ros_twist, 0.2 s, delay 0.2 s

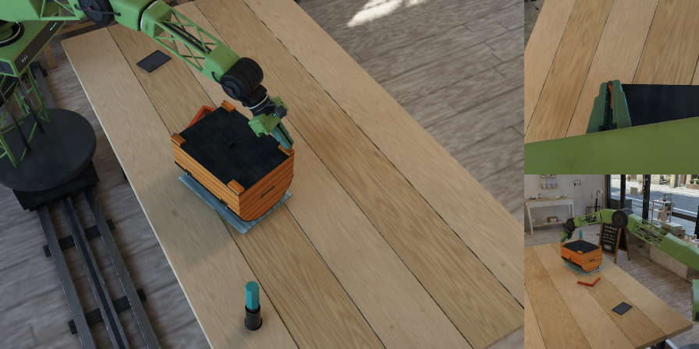R 1259 -338 219, 62 -16 -77, -26 -96 -1, 6. Base. Camera 1478 -1359 1368, -18 61 -77, 96 28 -1

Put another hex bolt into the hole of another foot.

twist: {linear: {x: 0.000, y: 0.000, z: -0.006}, angular: {x: 0.00, y: 0.00, z: 0.00}}
gripper: {position: 0.000}
cmd_vel: {linear: {x: 0.000, y: 0.000}, angular: {z: 0.00}}
